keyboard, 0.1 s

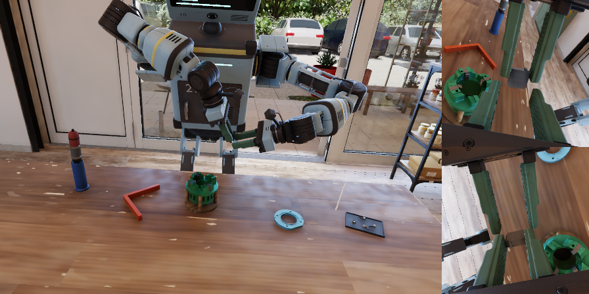R 46 367 845, 41 90 14, -11 20 -97, 24. L 74 387 844, -90 37 23, 16 -21 96, 37. Base. Camera 609, 2 44 90, 100 -5 0

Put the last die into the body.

R> a3 r1 s1 k1 q4 x24 L> d12 f1 s5 k1 l2 z7
